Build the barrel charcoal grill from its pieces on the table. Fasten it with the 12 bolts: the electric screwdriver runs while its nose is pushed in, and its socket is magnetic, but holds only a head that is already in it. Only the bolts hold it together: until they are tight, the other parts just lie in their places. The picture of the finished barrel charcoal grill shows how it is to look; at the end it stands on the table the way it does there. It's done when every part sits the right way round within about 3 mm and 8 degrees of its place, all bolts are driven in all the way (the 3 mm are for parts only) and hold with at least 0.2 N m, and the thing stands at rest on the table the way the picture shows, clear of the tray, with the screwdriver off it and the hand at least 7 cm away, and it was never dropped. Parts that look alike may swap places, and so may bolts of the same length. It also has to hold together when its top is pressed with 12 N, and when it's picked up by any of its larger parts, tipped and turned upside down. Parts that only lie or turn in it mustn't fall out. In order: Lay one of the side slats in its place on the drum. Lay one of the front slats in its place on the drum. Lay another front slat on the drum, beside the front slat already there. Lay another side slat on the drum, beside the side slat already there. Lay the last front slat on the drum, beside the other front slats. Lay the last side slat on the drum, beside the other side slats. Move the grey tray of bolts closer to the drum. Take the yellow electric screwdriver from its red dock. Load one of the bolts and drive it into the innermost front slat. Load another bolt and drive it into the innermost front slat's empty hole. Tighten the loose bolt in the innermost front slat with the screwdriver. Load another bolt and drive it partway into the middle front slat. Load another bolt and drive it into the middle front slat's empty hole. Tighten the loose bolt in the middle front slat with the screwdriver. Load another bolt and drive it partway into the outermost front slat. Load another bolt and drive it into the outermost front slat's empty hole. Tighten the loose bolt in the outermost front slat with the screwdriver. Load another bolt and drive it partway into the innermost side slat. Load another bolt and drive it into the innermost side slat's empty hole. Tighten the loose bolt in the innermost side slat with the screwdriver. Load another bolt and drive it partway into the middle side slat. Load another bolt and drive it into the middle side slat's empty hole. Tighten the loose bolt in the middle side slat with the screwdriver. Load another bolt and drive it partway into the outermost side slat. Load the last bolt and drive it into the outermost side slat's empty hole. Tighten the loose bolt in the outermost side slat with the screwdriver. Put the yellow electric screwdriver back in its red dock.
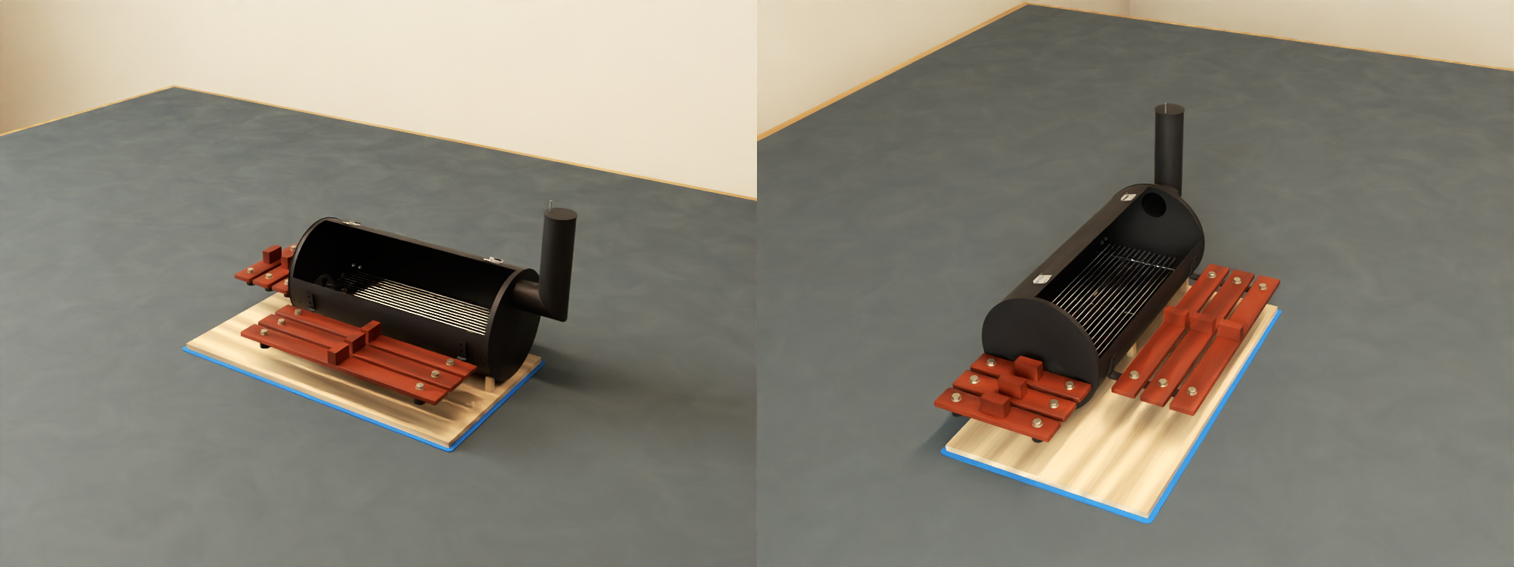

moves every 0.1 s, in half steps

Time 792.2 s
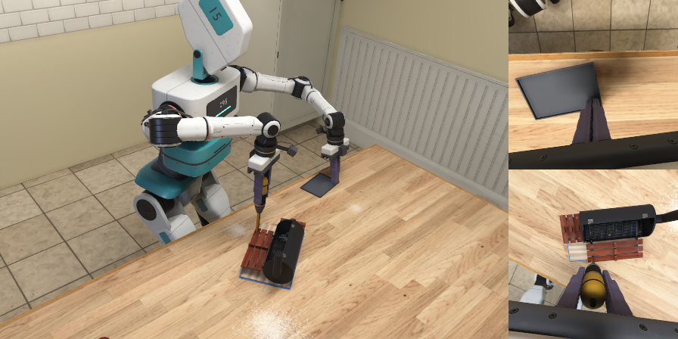C534 R519732550499600500452499412036e451657521 L599775642512599488567500574002e563708720

hold
hold
hold
hold
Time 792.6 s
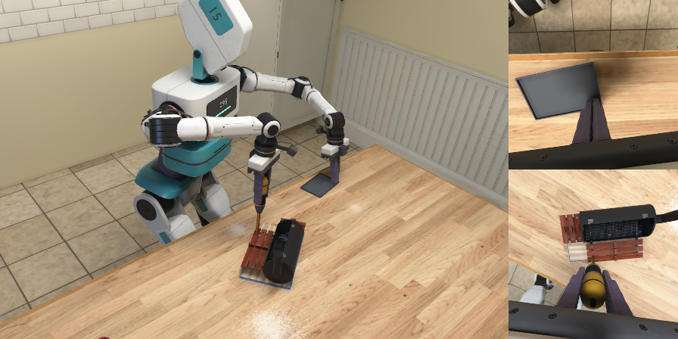C534 R519732550499600500452499412036e451657521 L599775642512599488567500574002e563708720

hold
hold
hold
hold
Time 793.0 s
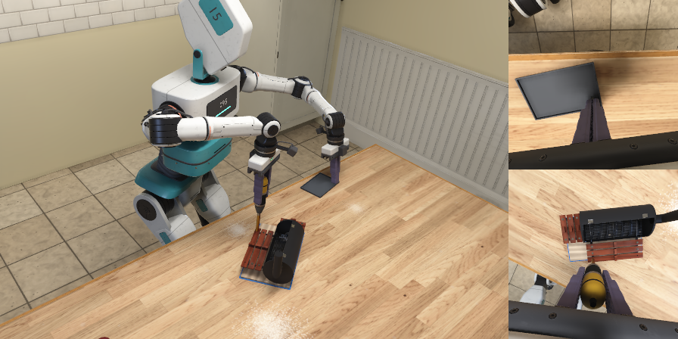C534 R519732550499600500452499412036e451657521 L599775642512599488567500574002e563708720

hold
hold
hold
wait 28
L500498500
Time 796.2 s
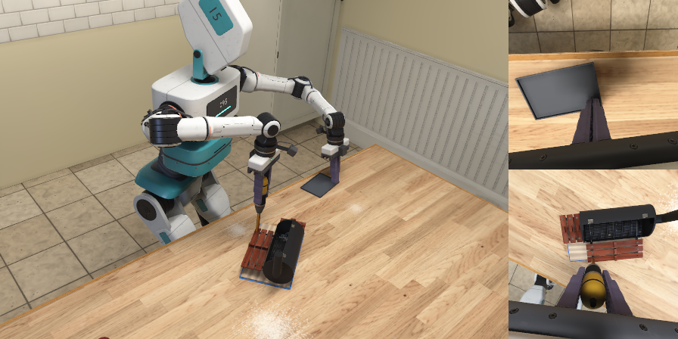C534 R519732550499600500452499412036e451657521 L599775642512599488567500574002e563708720

L496484498500498500500
L493468495500492502500
L485466490502482504500
L476474483507472507500
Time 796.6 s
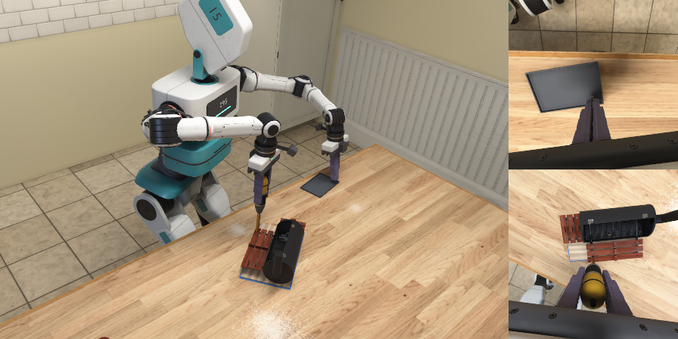C534 R519732550499600500452499412036e452657521 L597770641512599490562501579002e563706718

L469482480507468511500
L469486478508466513500
L469488480506466513500
L470490481506468513500
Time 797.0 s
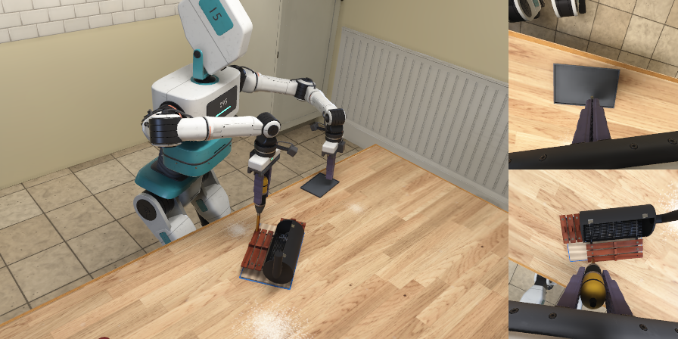C534 R519732550499600500452499412036e452657521 L590767636504600497539501592002e566706710

L470488481506468513500
L469488480504468516500
L471486479504468516500
L471486479502470516500
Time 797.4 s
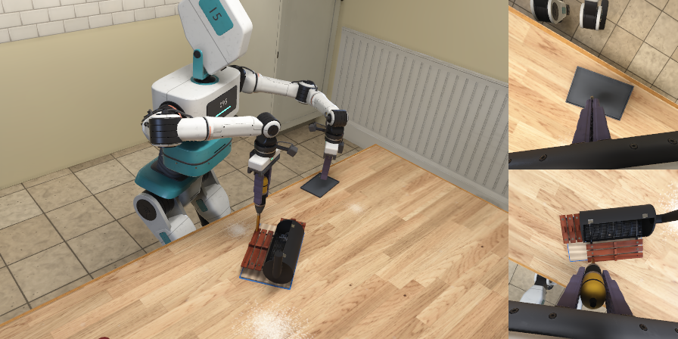C534 R519732550499600500452499412036e452657521 L584764632493600501515500599002e567706703

L471486479500470518500
R500494502 L471488477500468518500
R500480504 L469488476500468518500
R505464509 L469486474498470518500
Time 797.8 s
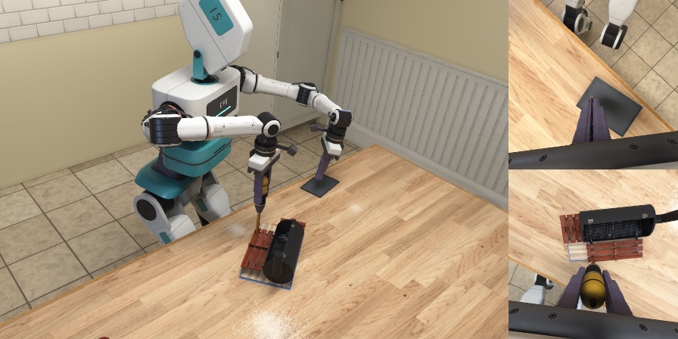C534 R519731551499600500452500412036e451657521 L577761627480598498491500600002e567706698

R518450534e521470524 L469484476496470519500
R533442556 L469486478496470519500
R543444571 L469486478494470519500
R546450579 L469486474492470519500
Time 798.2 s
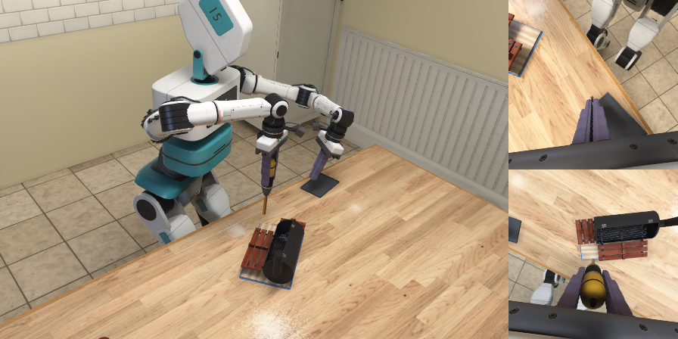C534 R525720561499600500452499412036e459650528 L571757621468594489468500595002e567708698

R544452581 L469486474492470519500
R544450581 L469486474492470517500e496506519
R546450581 L470484471490470517500
R546452579 L473486473488470518500
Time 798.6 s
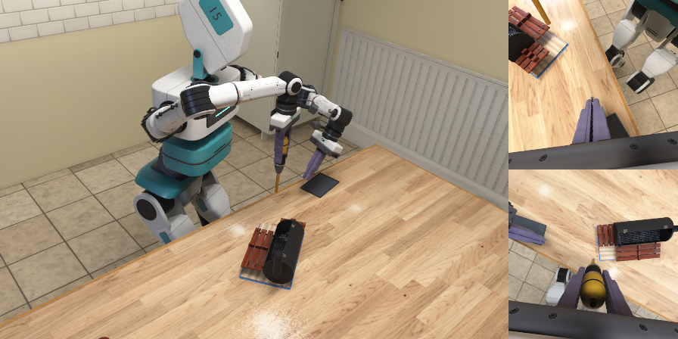C534 R536709579499600500452499413036e472643541 L564754615459588475447500585002e566710701

R541464570 L472486471486472518500
R531478557e532488553 L472486469484472518500
R518500536 L470486467484472518500
R510516517 L472486467484472516500
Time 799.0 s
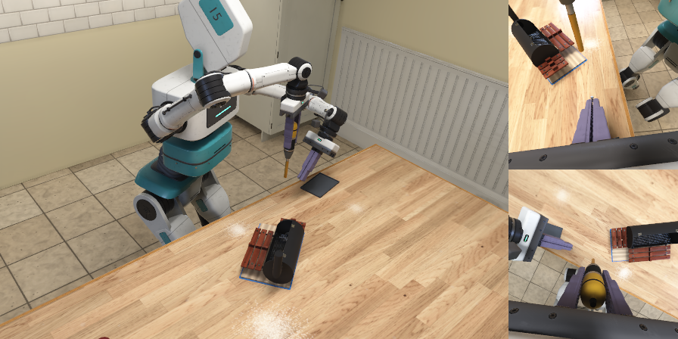C534 R543705592499600499452499413036e480641552 L558751609456578456430500571002e564715707

R503514506 L470488467482472516500
L468490468482474516500
L468492466480476515500
L468494466480476515500
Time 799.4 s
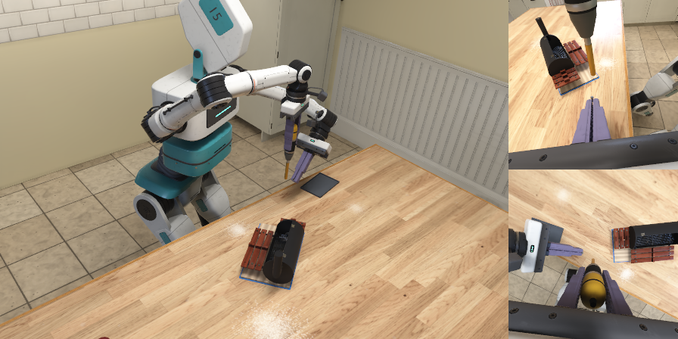C534 R543707593500600500452500413036e481642552 L552749602457568440418500558002e560720714

L473494473481482512500
L480494482485488508500
R500498500 L489496491
hold
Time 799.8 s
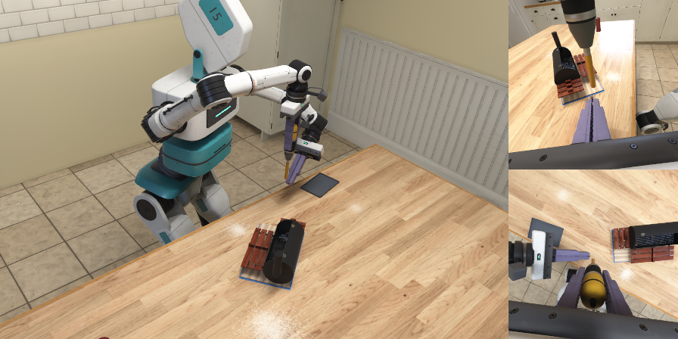C534 R543707593500600500452500413036e481642552 L547748597461556427412500547002e557724718

hold
hold
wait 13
R504500503
R511502511
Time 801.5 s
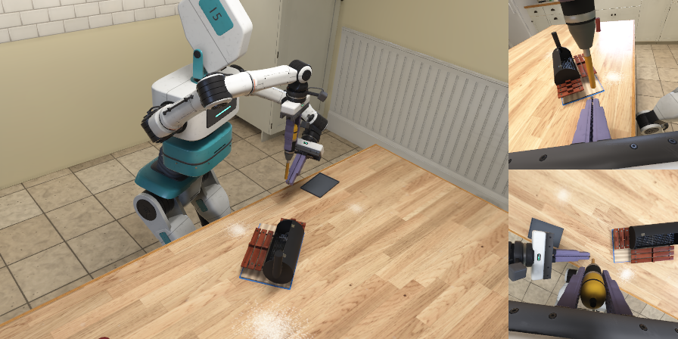C534 R543707593500600500452500413036e481642552 L547748597461556427412500547002e557724718

R516506514
R514508512 L500500500
R509508507
R502506502 L500498500
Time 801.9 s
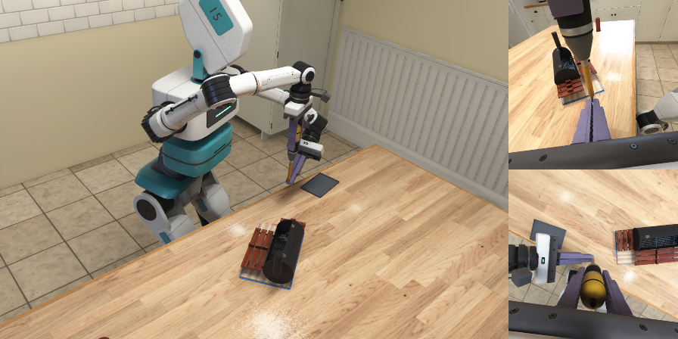C534 R546709595499600500452499412036e484643554 L547748597461556427412500547002e557724718

R500504500
R500504500
R500504500
hold
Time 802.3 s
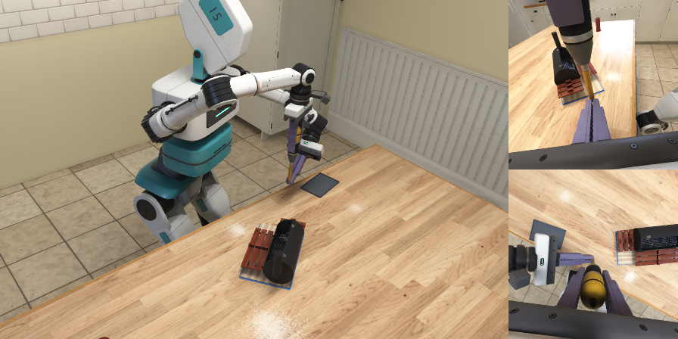C534 R546710595500600500452500413036e484643554 L547748597461557427412500547002e557724718

hold
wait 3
R498500500
R498502500
R498502498
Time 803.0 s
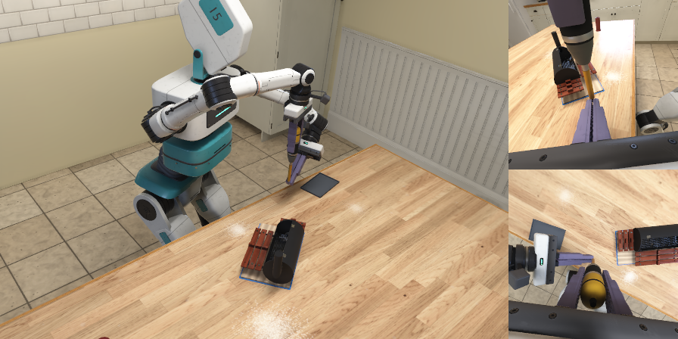C534 R546711595500600499452499412036e484643554 L547748597461557427412500547002e557724718

R498502496 L500498498496500500500
L498498496487500508500
R500502500 L498496496477500513500
R500502504 L498496498472500515500
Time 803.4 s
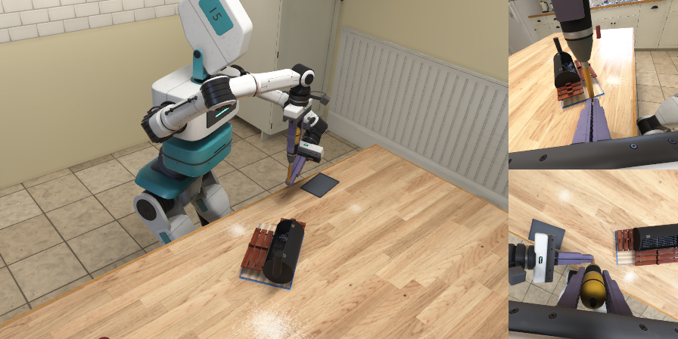C534 R546711595500600500452500413036e484644553 L546748596459551424412499547002e555728720

R500500504 L500496498472498515500
L500496498481498510500
L500496498
L500496498498500500500
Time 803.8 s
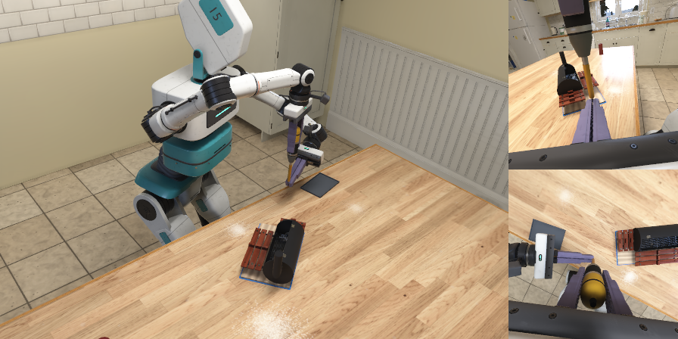C534 R546711595500600499452499413036e484643554 L546748596456535417412499547002e550733722

hold
hold
L500496500498500500509
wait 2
L498498500500500500509
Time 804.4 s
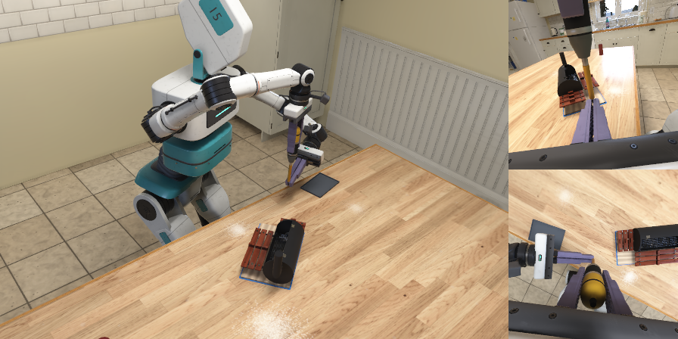C534 R546711595500600499452499412036e484643554 L546748596456534417412500547003e550733722

hold
L500498500
hold
hold
L500498500
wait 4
R500502502
R500506502
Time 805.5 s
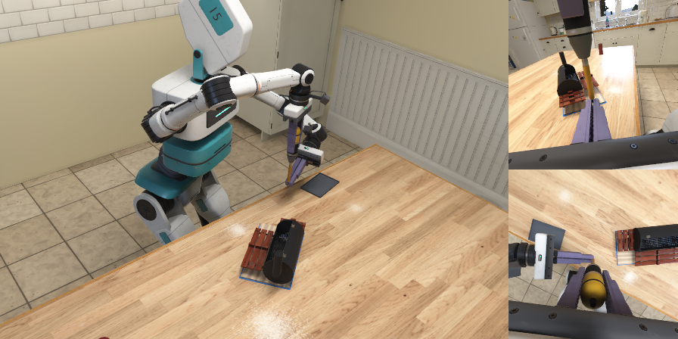C534 R546711595500600499452499412036e484643554 L546748596456535417412500547003e551733722

hold
hold
hold
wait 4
L500496498495500505500
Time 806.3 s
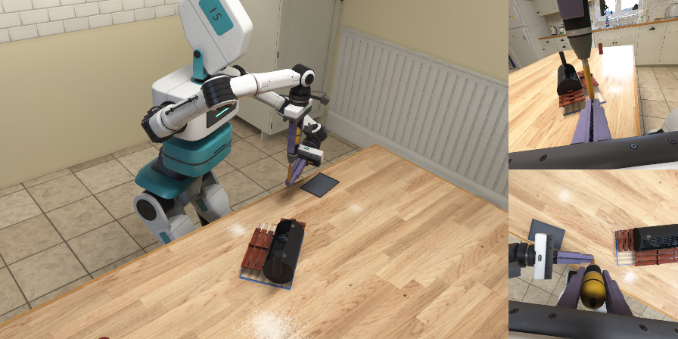C534 R546711595500600499452499413036e484644554 L546748596456535417412500547003e551733722

R498502502 L498496496483500510500
L498496496473500513500
R498502502 L500496496470500516500
L500496496472500515500
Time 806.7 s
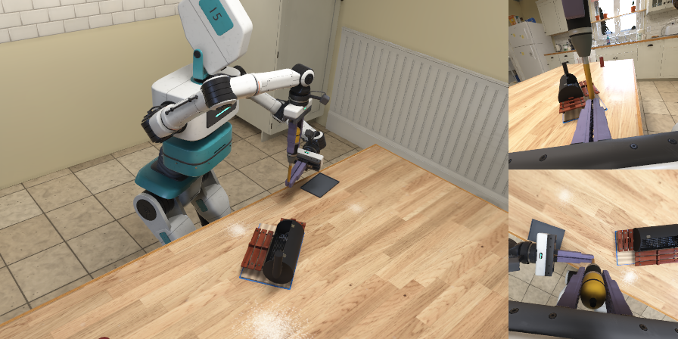C534 R546711595500600499452499413036e484643554 L546748596453518413412499547003e545740721

R498506500 L500496496477498513500
L498496498481498510500
R498508502 L498496498485500508500
L498494498491500505500
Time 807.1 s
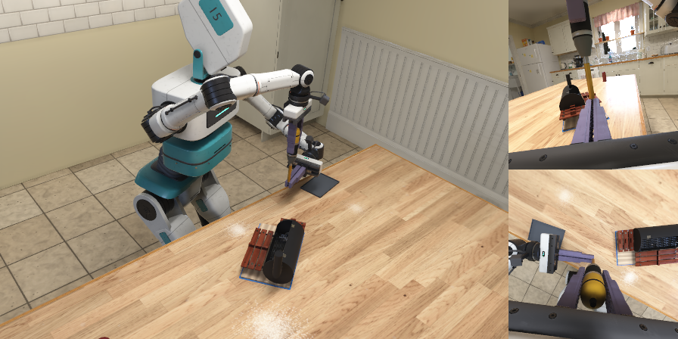C534 R546711595500600499452499412036e484644554 L546748595453503412412499547003e539747719

hold
hold
L500496500
R498502500
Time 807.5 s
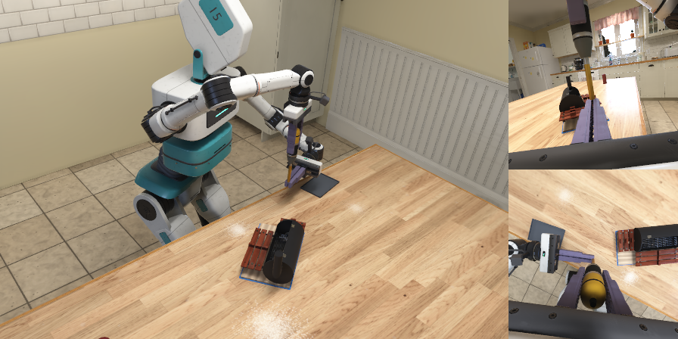C534 R546712595500600499452499412036e484644554 L546748595453500412412499547003e539747719

R500498500
R500496500
L500498500
R498500500
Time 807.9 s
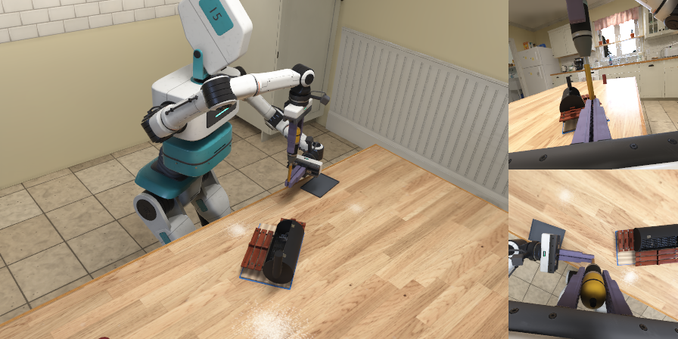C534 R546711595500600499452499412036e484644554 L546748595453500412412499547003e539747719

hold
hold
L500500500498500500514
L500500500500500500500
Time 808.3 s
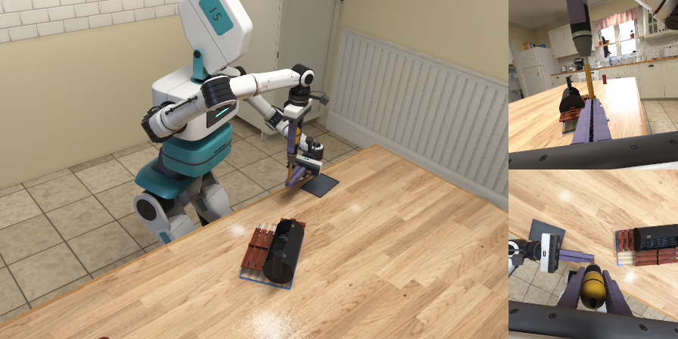C534 R546711595500600500452500412036e484644553 L546748595453499412412500547003e539747719

hold
hold
hold
hold
hold
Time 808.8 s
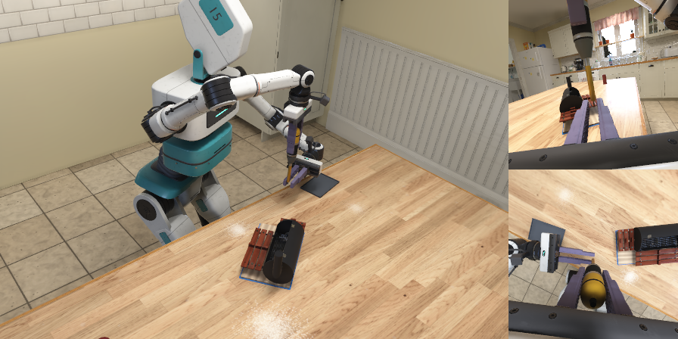C534 R546712595499600500452500412036e484644553 L546747595453500412412499547017e539747719

hold
hold
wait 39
R500492500
R500482500
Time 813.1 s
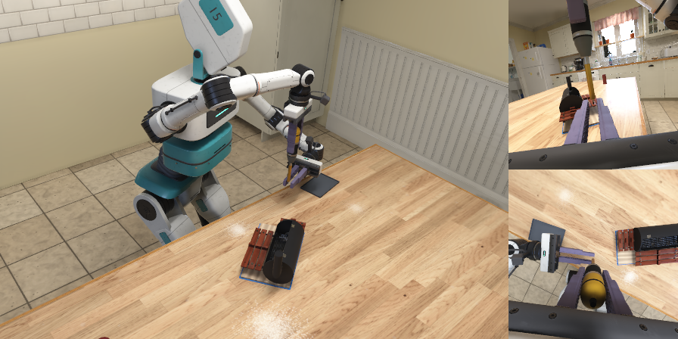C534 R546711595500600500452500413036e484644553 L546748595453500412412499547017e539747719

R498474496
R495470491
R489478475 L501496508506500497500
R480490454 L504488520515500492500
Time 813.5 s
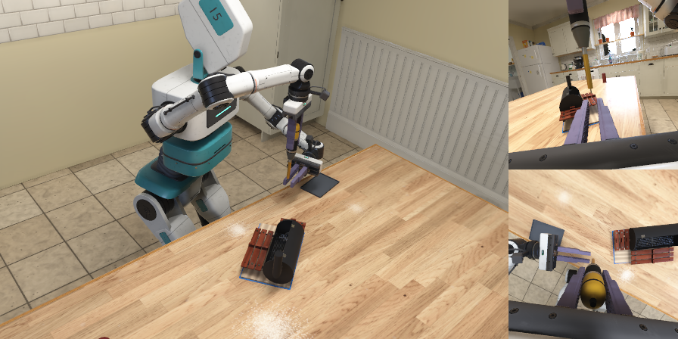C534 R544706591500600500452500412036e482642552 L546747597453503412412499547017e539746720

R468502435 L510482531523500487500
R459508424 L513480539528500485500
R456512419e445506444 L513478545532500482500
R458512414 L514476549532502482500
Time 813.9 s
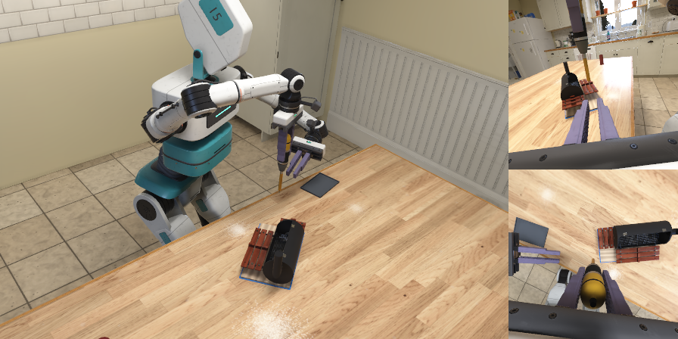C534 R537708577500600500452500413036e471643540 L549743604455525414411500546017e546733729

R459514414 L516474548532502484500
R462516416 L516472546532500484500
R460518416 L516472546532500482500
R460518416 L516474550532502482500
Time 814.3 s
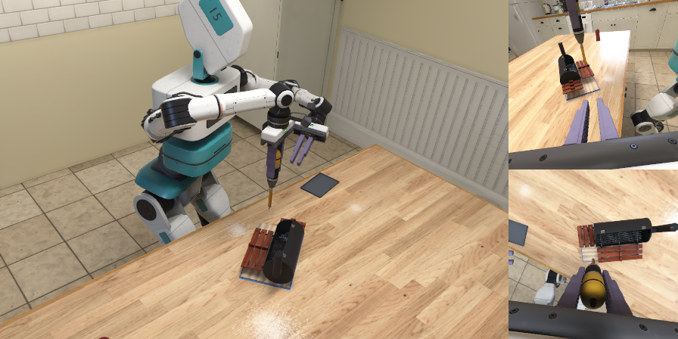C534 R528712558500600500452500412036e459649529 L552737614460551424411500546017e552719734

R458518416e443522464 L514472553532502484500
R458516414 L515470555532500484500
R457514412 L513468557532500482500
R459516410 L515468559532502482500
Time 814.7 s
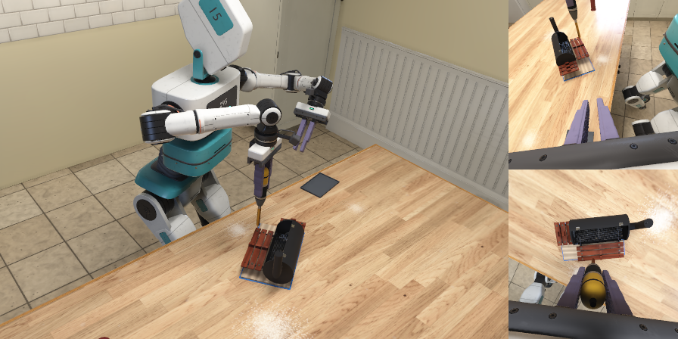C534 R517717536500600500452500412036e446655521 L556729628470575441411500546017e555708734

R463516414 L515468561532502484500
R462516418e456524485 L515464561534500484500
R465518428 L518462562534500482500
R471520439 L520460562532502482500e516456480
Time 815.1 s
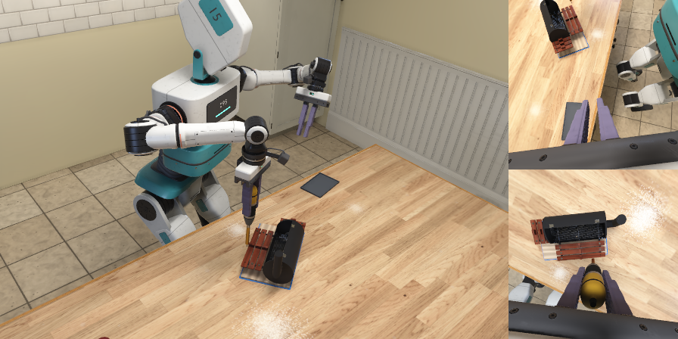C534 R509721519500600500452500412036e436661517 L560721642481591462411501546017e559700731

R481524460 L522460562532502484500e512446482
R492528483e491514495 L520458566534502484500e509438489
R498522498 L520458568532502484500e502434496
R500508500 L522458568530500484500e494436503
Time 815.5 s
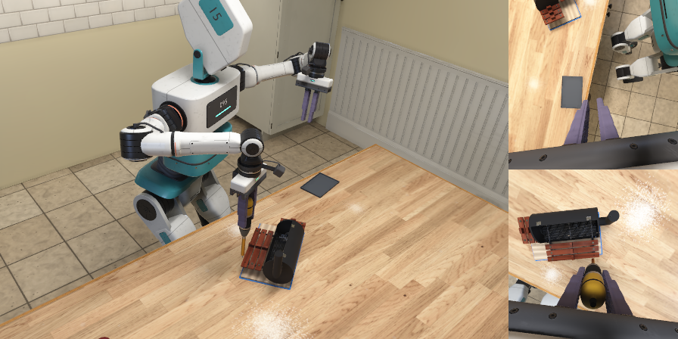C534 R507727515499600500452500412036e433665515 L564712656493599485412500547017e560687729

L522458562526500485500e483426512
L517464554521500489500e476428517
L512472537513500492500e480446515
L506486517
